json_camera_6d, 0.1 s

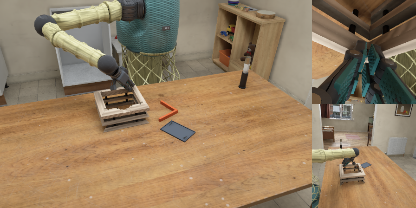R -144 -98 1420, 36 37 86, -74 -44 50, 6. Base. Camera 816, 1 -84 -54
{"arm": {"position": [-0.144, -0.098, 1.420], "rotation": [-0.563, 0.818, -0.118, -0.743, -0.439, 0.505], "gripper": 0.006}, "base": [0.000, 0.000, 0.000]}

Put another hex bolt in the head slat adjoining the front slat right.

{"arm": {"position": [-0.144, -0.096, 1.421], "rotation": [-0.563, 0.818, -0.118, -0.743, -0.439, 0.505], "gripper": 0.006}, "base": [0.000, 0.000, 0.000]}
